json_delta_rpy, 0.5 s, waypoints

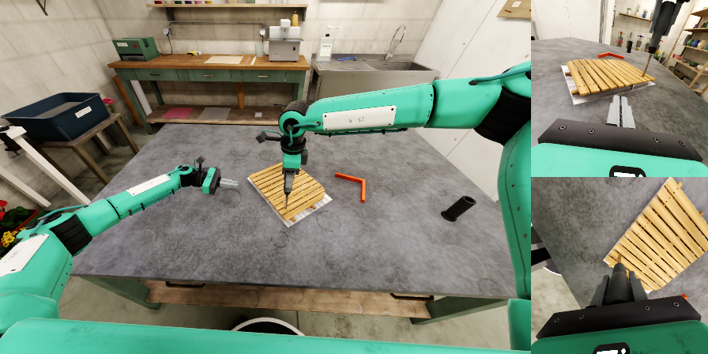R 554 -50 188, -1 -1 -100, 100 -7 -1, 34. L 643 157 60, 0 -98 -19, -100 0 0, 2. Base. Camera 138 5 596, 72 4 -69, 5 -100 0

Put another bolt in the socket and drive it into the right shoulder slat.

{"right": {"position": {"x": 30.6, "y": 22.5, "z": -6.8}, "rotation": {"roll": -8.6, "pitch": 11.4, "yaw": -0.9}, "grip": 0.22}, "left": {"position": {"x": 0.2, "y": 1.0, "z": -0.4}, "rotation": {"roll": 0.0, "pitch": -0.4, "yaw": 0.0}, "grip": 0.00}}
